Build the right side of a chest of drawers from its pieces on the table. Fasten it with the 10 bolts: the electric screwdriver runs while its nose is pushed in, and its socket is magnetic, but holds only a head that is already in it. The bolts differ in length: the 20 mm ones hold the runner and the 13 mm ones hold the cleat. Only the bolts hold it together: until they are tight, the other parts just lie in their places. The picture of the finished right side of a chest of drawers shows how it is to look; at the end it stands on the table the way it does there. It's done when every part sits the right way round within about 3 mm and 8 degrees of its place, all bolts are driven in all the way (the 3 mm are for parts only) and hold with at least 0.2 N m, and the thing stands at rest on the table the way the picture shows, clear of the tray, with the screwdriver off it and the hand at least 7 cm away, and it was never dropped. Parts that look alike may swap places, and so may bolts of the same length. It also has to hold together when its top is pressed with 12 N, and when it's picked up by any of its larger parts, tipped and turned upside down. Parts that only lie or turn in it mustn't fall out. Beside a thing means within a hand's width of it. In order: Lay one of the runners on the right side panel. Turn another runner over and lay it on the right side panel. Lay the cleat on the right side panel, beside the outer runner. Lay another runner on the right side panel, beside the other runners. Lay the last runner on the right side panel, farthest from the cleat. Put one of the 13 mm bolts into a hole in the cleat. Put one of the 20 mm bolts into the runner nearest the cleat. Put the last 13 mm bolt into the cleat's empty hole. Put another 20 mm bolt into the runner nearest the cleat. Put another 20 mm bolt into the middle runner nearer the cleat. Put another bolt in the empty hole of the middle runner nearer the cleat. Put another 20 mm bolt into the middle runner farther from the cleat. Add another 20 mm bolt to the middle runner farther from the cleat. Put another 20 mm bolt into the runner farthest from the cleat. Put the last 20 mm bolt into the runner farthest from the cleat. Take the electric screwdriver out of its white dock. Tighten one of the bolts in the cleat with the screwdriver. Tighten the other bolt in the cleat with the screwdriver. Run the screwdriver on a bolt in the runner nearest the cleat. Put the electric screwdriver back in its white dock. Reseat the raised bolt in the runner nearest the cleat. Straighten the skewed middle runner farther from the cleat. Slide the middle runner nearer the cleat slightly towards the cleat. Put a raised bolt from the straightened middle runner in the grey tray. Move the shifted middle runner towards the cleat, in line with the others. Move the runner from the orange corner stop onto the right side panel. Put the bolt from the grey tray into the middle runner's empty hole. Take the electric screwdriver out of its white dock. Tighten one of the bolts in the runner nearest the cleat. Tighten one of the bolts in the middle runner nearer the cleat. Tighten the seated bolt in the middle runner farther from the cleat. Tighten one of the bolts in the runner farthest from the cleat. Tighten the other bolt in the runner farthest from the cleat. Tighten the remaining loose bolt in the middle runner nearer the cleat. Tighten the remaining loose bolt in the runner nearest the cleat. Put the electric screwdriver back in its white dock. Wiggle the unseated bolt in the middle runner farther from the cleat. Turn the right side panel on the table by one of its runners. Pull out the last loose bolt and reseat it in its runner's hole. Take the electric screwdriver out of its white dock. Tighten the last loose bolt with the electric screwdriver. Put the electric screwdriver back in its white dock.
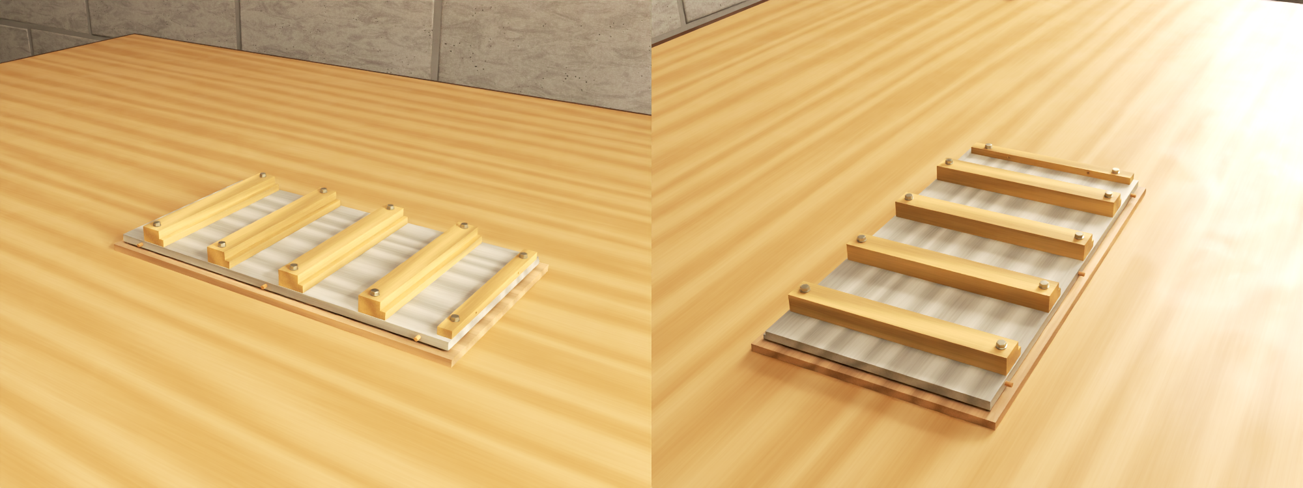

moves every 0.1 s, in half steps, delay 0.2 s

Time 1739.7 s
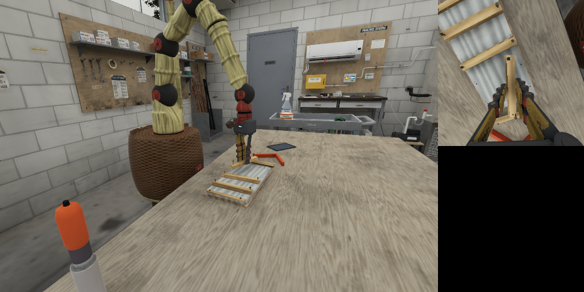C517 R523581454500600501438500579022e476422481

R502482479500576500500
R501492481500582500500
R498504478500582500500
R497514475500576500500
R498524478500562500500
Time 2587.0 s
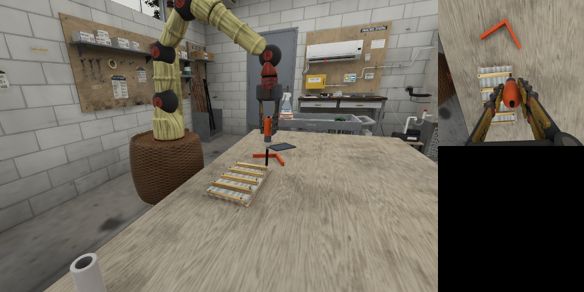C517 R548549452501600499588498452034e467423489

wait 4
R498496499
hold
R498498499
hold
R496498499
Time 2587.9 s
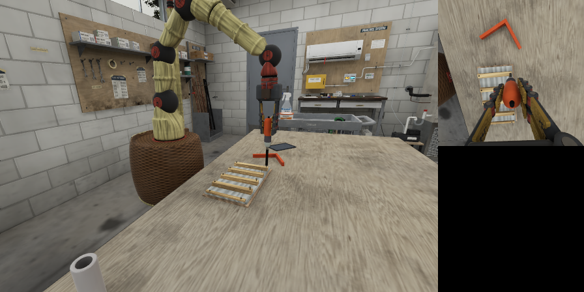C517 R548549452501600499588498452034e467423489

R496498500
hold
R497500501
hold
R496502499
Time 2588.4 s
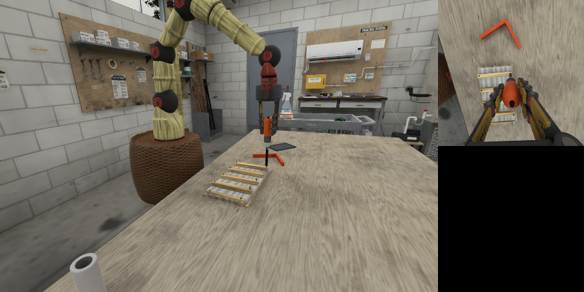C517 R548549452502600498588498452034e467423489

hold
hold
R496502499
hold
R496504500
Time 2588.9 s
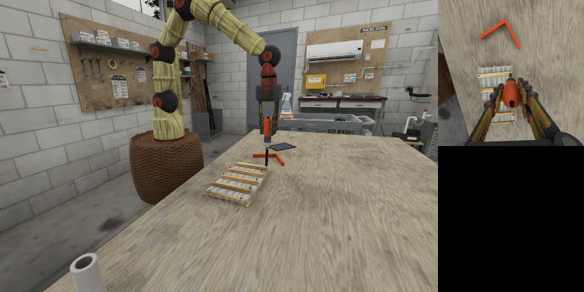C517 R548549452502600499588498452034e467423489

hold
hold
hold
hold
hold
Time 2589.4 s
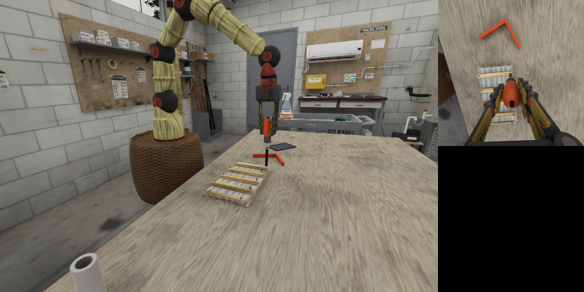C517 R547550452502600498588498452034e467423489

hold
R496504500
hold
hold
hold
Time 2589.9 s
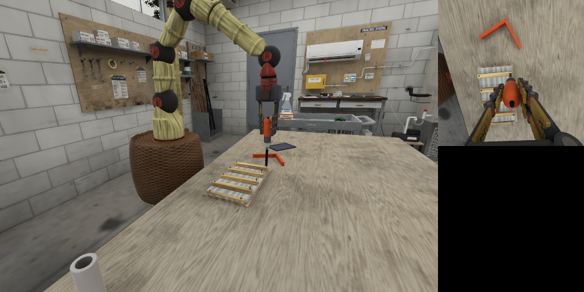C517 R547550452502600498588498452034e467423489

hold
hold
hold
hold
hold
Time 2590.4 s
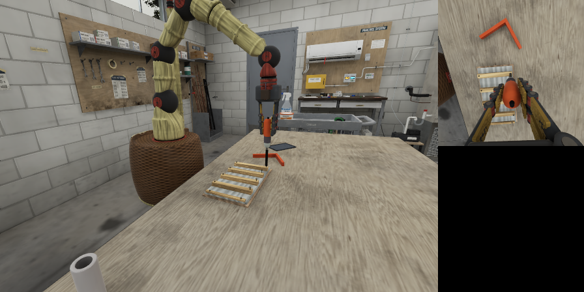C517 R547550452502600498588498452034e467423489

hold
hold
hold
hold
hold
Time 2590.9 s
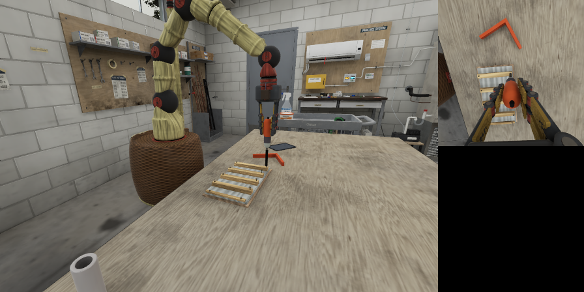C517 R547550452502600498588498452034e467423489

hold
hold
hold
hold
hold
